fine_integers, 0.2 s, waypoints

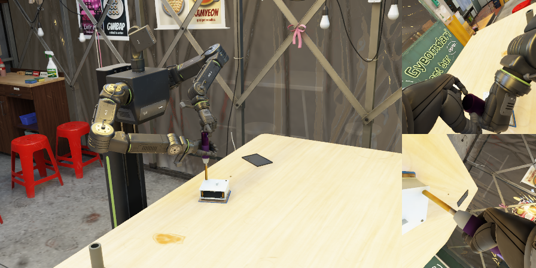R 515 -75 175, 87 38 -31, -44 89 -13, 0, tips 12 39 100, 18 41 104, 3 37 101, -10 38 102, -23 40 91. L 487 -90 257, 1 0 -100, -86 51 0, 26, tips 13 -11 91, 14 -62 92, 5 -37 53, -9 -35 48, -18 -35 43. Base. Camera 1445 -1532 837, -54 78 -31, 83 55 -5
51468,-7467,17470,-5149,18225,1930,0,1161,3942,10032,1765,4053,10402,305,3662,10131,-1049,3789,10209,-2276,3979,9103,48704,-9027,25668,-15553,27225,-11,2572,1293,-1138,9140,1358,-6221,9152,525,-3718,5347,-885,-3548,4780,-1843,-3542,4329,0,0,0

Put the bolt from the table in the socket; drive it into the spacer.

51498,-7734,17365,-5099,18327,1870,46,1859,6824,8137,1553,2093,9235,398,3320,9944,-1049,3782,10209,-2300,3993,9116,48693,-9057,25644,-15566,27213,4,3561,1193,-538,9140,1303,-6881,9112,525,-3747,5784,-885,-3448,5379,-1743,-3342,4829,3,-7,-3
